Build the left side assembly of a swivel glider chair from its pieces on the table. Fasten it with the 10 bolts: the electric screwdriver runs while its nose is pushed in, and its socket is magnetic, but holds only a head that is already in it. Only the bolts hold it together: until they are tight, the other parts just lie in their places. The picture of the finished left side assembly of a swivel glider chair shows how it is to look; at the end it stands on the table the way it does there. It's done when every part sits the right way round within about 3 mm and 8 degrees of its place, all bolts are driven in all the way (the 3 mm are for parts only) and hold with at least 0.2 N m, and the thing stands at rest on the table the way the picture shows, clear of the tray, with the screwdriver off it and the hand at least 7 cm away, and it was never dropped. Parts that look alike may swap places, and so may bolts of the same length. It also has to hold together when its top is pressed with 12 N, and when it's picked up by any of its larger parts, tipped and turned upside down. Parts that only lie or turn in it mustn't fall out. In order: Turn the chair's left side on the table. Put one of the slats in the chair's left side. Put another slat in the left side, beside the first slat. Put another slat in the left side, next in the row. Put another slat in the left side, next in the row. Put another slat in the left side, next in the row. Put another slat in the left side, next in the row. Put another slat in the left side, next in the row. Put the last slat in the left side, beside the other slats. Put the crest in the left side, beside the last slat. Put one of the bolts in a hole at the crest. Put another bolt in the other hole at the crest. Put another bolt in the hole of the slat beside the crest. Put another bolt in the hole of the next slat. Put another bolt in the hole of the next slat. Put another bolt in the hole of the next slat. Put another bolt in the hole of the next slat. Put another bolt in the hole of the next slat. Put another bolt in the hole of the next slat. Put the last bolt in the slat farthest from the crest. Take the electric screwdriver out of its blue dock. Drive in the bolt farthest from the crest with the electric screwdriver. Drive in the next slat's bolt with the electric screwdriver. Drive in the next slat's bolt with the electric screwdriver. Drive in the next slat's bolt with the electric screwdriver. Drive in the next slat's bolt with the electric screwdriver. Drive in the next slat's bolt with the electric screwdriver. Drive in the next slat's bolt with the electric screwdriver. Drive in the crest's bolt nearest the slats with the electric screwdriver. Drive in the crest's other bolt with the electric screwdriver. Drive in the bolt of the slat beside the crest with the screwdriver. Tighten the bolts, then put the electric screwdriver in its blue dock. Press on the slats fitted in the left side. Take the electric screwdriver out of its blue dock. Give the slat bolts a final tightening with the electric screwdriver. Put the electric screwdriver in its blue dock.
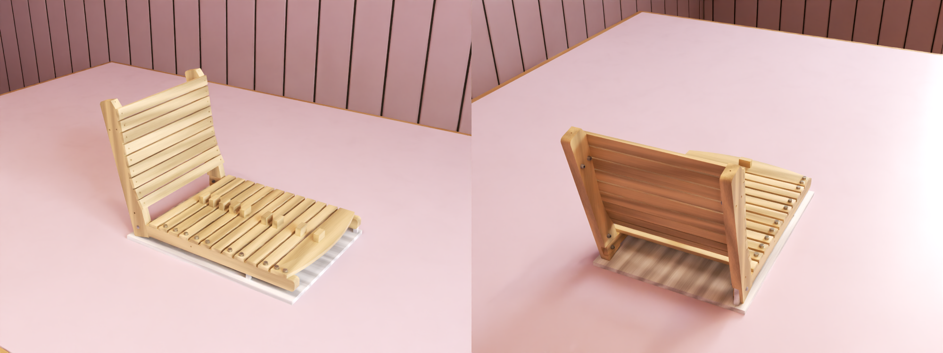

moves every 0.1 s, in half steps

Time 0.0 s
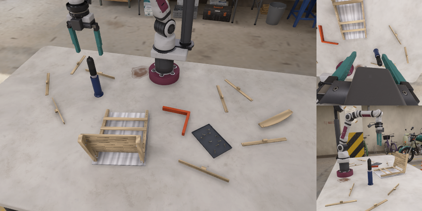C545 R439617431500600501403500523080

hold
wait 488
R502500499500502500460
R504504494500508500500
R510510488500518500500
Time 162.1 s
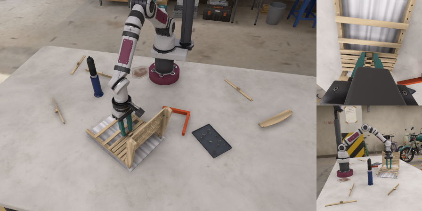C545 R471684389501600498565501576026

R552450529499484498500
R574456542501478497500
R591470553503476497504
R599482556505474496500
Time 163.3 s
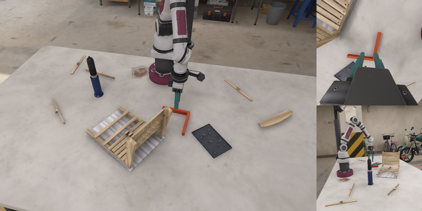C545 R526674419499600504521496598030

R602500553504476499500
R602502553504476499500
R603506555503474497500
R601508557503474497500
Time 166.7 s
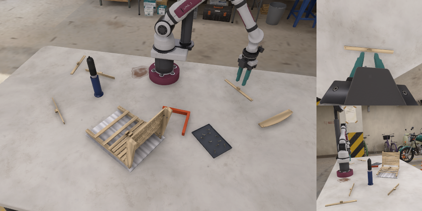C545 R608684466499600500451500587030

R497516499
R497526499500502500500
R500534500
R502534499
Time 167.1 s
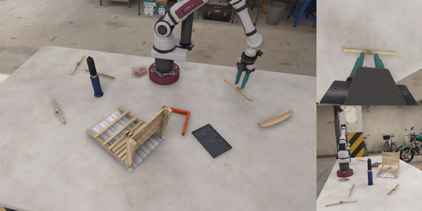C545 R607690466499600500452499587030

R500530500
R500522500
R501514502
hold
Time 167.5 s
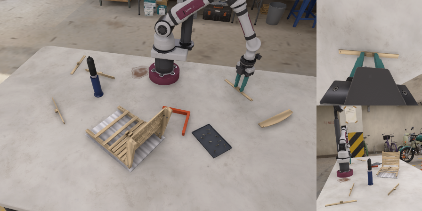C545 R608694466499600500451500587030

R500502500
hold
R500500500500500500484
R500500500
hold
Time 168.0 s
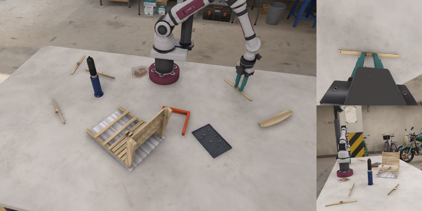C545 R608694466499600500451500587019

hold
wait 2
R500498500500500500496
R500492500
R497484499
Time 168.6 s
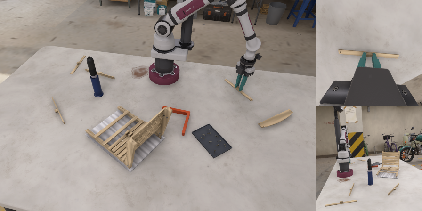C545 R608694466499600500451500587017

R497478499
R499476498
R501478497
R500486500
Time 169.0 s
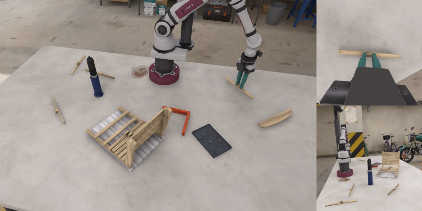C545 R607689465499600500451500587017

R500492500
hold
hold
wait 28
R495494498500496500500
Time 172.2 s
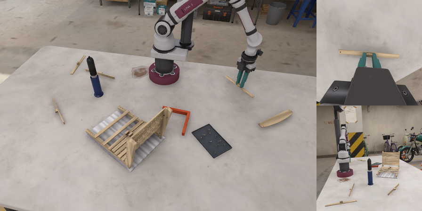C545 R607688465499600500451500587017

R486486492500492500500
R468478482503482501500
R444470470505472502500
R424472459507466502500
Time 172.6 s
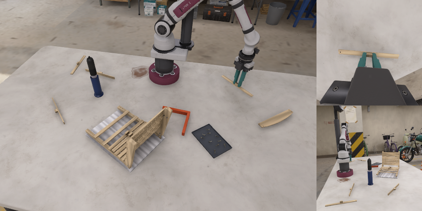C545 R601684462500600502441498581017

R412480455507464502500
R407486452506462504500
R403490447504462505500
R401492444503462503500
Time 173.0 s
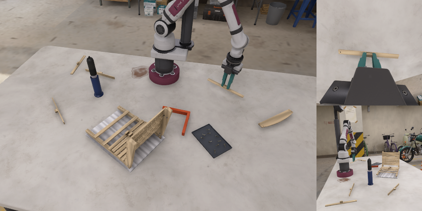C545 R583680452499600507422495563017

R401490444503464503500
R404488445501464504500
R404490447501464504500
R404492447501464502500
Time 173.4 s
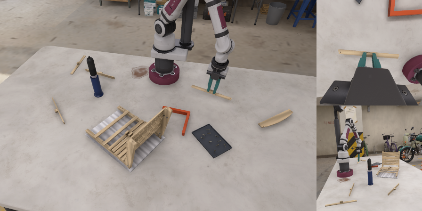C545 R563678442497600509409494541017

R404492445501464502500
R402492446499464503500
R400492446499464503500
R398494447498464501500
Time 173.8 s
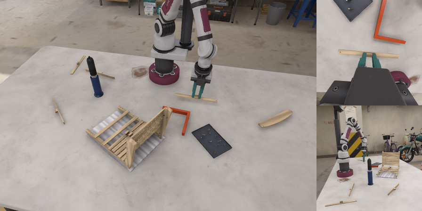C545 R544676431496599509402495517017

R398494447500462500500
R398494447498464501500
R399494444498464501500
R400496446498464501500
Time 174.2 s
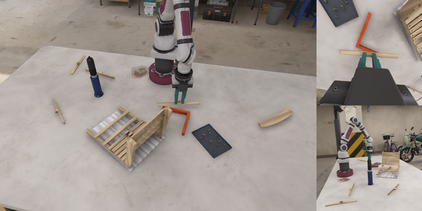C545 R523675420497600509400498492017

R400496451498464501500
R401496450496464501500
R403496449496464501500
R403496447496464500500
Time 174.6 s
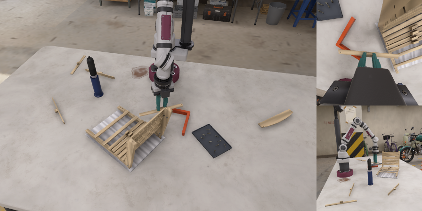C545 R504674410497600507406499467017

R401496448496464500500
R398500447496462500500
R400506446494462500500
R403514449493462498500
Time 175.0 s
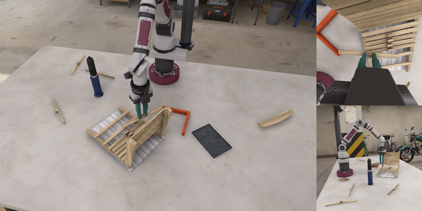C545 R484675400499600504417501444017

R407524454493462498500
R424534463493466498500
R444544472494474500500
R468540482496484501500
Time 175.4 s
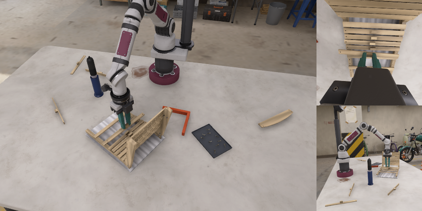C545 R469681393501600500432501426017

R486528491
R495516498498498501500
hold
hold
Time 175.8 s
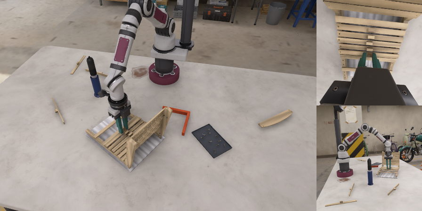C545 R467685392500600499435500424017

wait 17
R500502500
hold
R500506500
R498508501
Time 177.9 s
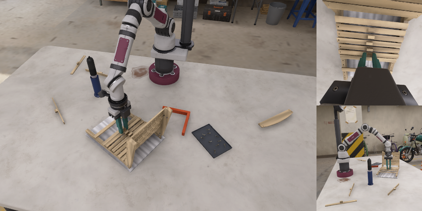C545 R467686392500600499435500424017

R498508501
R500506500
hold
R500502500500500500514
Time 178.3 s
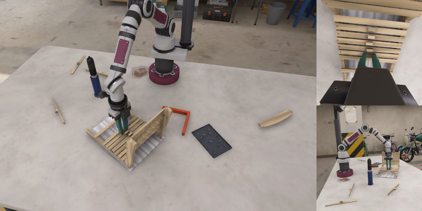C545 R467687392500600499435500424017

R500502500498500501509
hold
hold
hold
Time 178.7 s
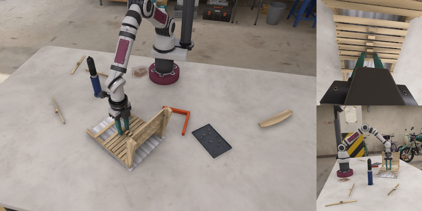C545 R467687392500600499435499424026

hold
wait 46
R500498500
R498490501500502500500
R494480502502506499500
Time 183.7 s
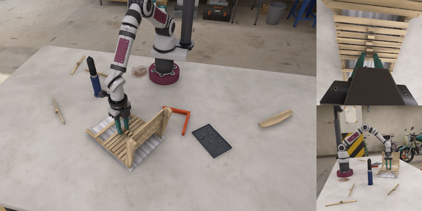C545 R466686392500600499434499425026

R479466508501516497500
R459458516501530497500
R435462525501544497500
R419472533502554499504
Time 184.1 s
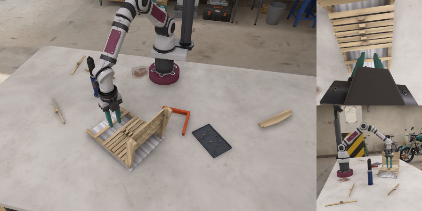C545 R456678396502600499418501443026

R410486539502558499500
R404494539502560499500
R400502541502560499500
R398506541501558502500
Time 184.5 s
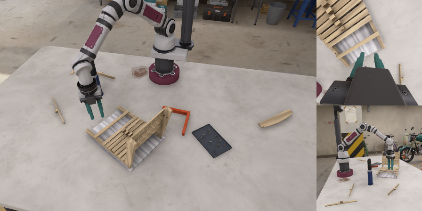C545 R437677404502600499402502482030

R399508543501558502500
R401506543499558503500
R401506544499558503500
R401506544500558504500
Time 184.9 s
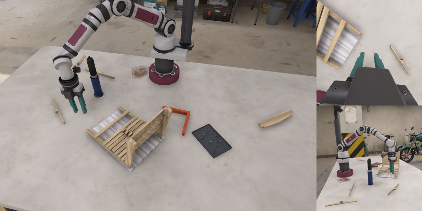C545 R417678413501600498403502522030

R401506544498558505500
R401508543498558505500
R401508543496558506500
R403510542496558506500
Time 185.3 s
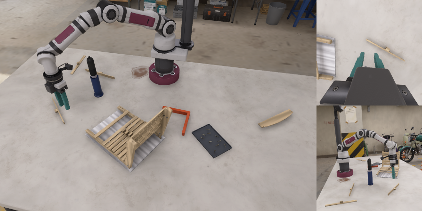C545 R397679422497600496420500560030

R407514538494556507500
R416518532496552506500
R438518524496540506500
R463518514498526505500
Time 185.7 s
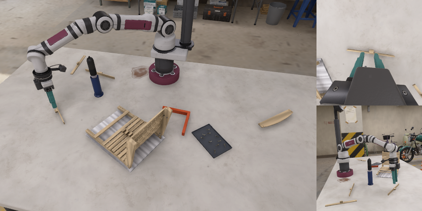C545 R383683428493600495443500582030

R481512505499512503500
hold
hold
hold
R500500500
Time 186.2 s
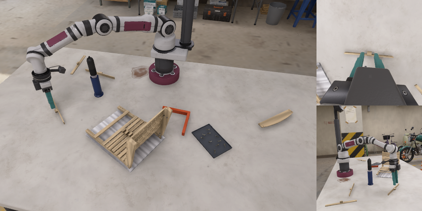C545 R381684429492600495446500584030

hold
hold
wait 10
R500502500
R500514500
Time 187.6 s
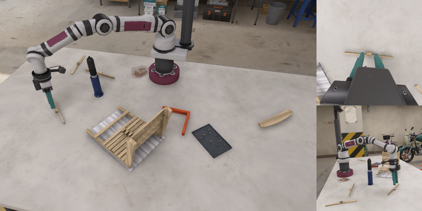C545 R381684429492600495446500584030

R500526500
R498538501
R498540501
R503532503
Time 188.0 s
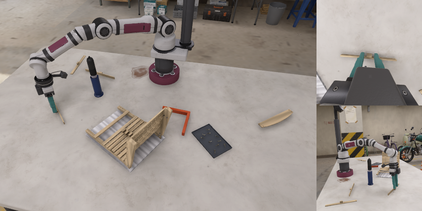C545 R381691429492600495446500584030

R508520505
R512508508
R512502510
R514498509
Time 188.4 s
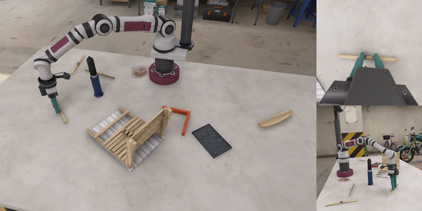C545 R383693430492600495446500584030

R516498509
R514498508
R509498507
hold
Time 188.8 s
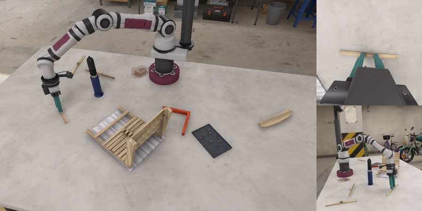C545 R386693432492600495446500584030

hold
hold
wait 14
R500502500502502499500
R501504502503502497500
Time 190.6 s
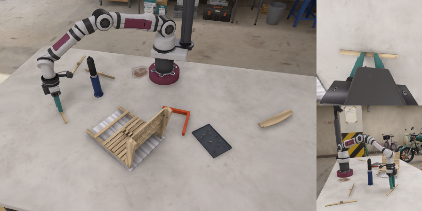C545 R386693432492600495446500584030

R501506502505500492500
R501506502508500488500
R502506499506500489500
R502504499503500492500
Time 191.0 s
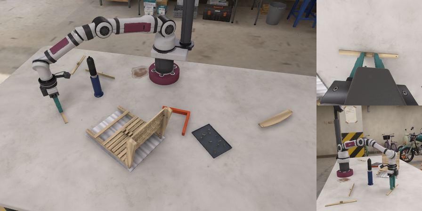C545 R386694432499600500446500584030

hold
hold
hold
R500500500500500500484
hold
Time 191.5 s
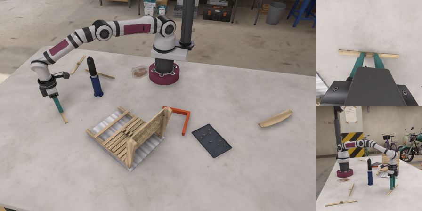C545 R386694432501600500446500584030

hold
hold
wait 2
R500498500
R500494500
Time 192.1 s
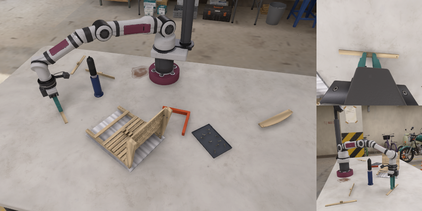C545 R386694432501600500446500584017

R500486500
R500478500
R502474499
R500478500
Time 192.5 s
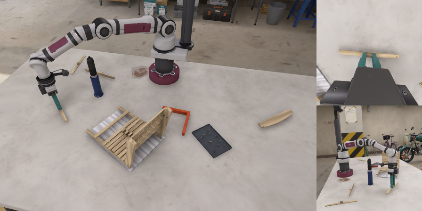C545 R386690432501600500447500585017

R500488500502500499500
R500494500
hold
hold
